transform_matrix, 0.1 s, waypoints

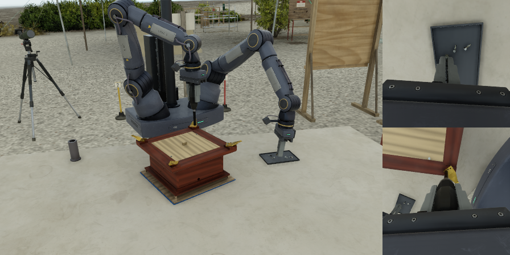R 335 -57 279, 1 0 -100, -95 -31 -1, 31. L 549 242 35, -1 -13 -99, -90 43 -5, 2. Base. Camera 1470 -656 659, -83 42 -37, 47 88 -3
right matrix: 0.309 -0.951 0.005 0.335 -0.951 -0.309 0.005 -0.057 -0.003 -0.006 -1.000 0.279; gripper: 0.031
left matrix: -0.437 -0.899 -0.008 0.549 -0.891 0.434 -0.135 0.242 0.125 -0.052 -0.991 0.035; gripper: 0.002
base: 0.000 0.000 0.000

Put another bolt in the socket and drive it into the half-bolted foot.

right matrix: 0.309 -0.951 0.001 0.335 -0.951 -0.309 0.010 -0.058 -0.010 -0.004 -1.000 0.275; gripper: 0.021
left matrix: -0.380 -0.924 -0.023 0.546 -0.898 0.375 -0.230 0.247 0.221 -0.067 -0.973 0.039
